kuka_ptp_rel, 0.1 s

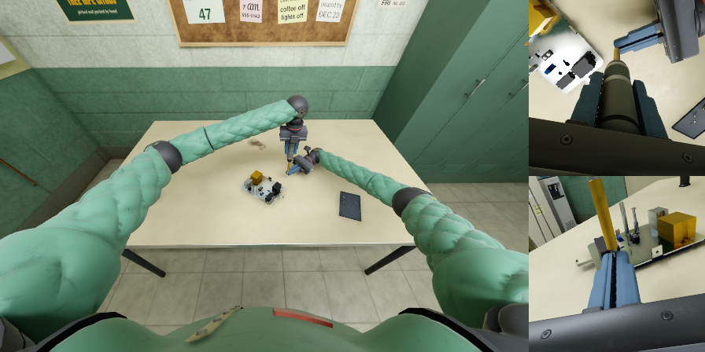R joints 51 32 -69 62 147 -96 73, 777 -139 61, -57 82 -5, 82 57 1, 2. L joints 69 13 -73 90 69 -101 72, 772 -131 210, 0 0 -100, 0 -100 0, 30. Torso joints 736. Base. Head -1 47. Camera 146 -4 733, 67 -1 -74, -1 -100 0

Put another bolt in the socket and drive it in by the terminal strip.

R: GRIP(5.4)
L: PTP_REL {A1 -0.07, A2 0.12, A3 -0.01, A4 0.17, A5 -0.02, A6 0.01, A7 0.04}
L: GRIP(0.2)
